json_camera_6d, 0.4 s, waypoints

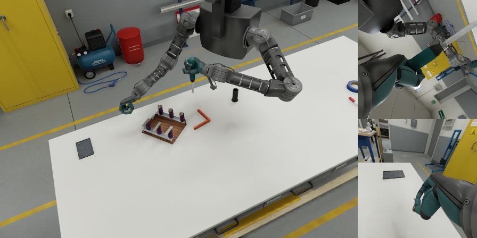R -344 -29 1767, -8 91 41, -97 -16 17, 0, tips 18 39 106, 19 52 108, 7 44 67, -10 42 59. L 9 -267 1421, -99 8 6, 1 70 -71, 0, tips 36 -63 103, 20 -36 71, 5 -34 70, -9 -32 63. Base. Camera 1340, -8 -69 -71
{"right": {"position": [-0.344, -0.029, 1.767], "rotation": [-0.225, 0.384, -0.895, -0.971, -0.164, 0.174], "gripper": 0.000, "thumb": [0.018, 0.039, 0.106], "index": [0.019, 0.052, 0.108], "middle": [0.007, 0.044, 0.067], "ring": [-0.010, 0.042, 0.059]}, "left": {"position": [0.009, -0.267, 1.421], "rotation": [0.103, 0.707, 0.700, 0.012, 0.703, -0.711], "gripper": 0.000, "thumb": [0.036, -0.063, 0.103], "index": [0.020, -0.036, 0.071], "middle": [0.005, -0.034, 0.070], "ring": [-0.009, -0.032, 0.063]}, "base": [0.000, 0.000, 0.000]}

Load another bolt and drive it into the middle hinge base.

{"right": {"position": [-0.324, 0.000, 1.738], "rotation": [-0.158, 0.389, -0.908, -0.986, -0.110, 0.125], "gripper": 0.000, "thumb": [0.018, 0.041, 0.104], "index": [0.019, 0.050, 0.106], "middle": [0.007, 0.044, 0.066], "ring": [-0.010, 0.042, 0.059]}, "left": {"position": [0.010, -0.267, 1.421], "rotation": [0.110, 0.706, 0.700, 0.012, 0.703, -0.711], "gripper": 0.000, "thumb": [0.035, -0.065, 0.102], "index": [0.021, -0.045, 0.057], "middle": [0.005, -0.045, 0.057], "ring": [-0.010, -0.041, 0.055]}, "base": [0.002, 0.001, -0.062]}
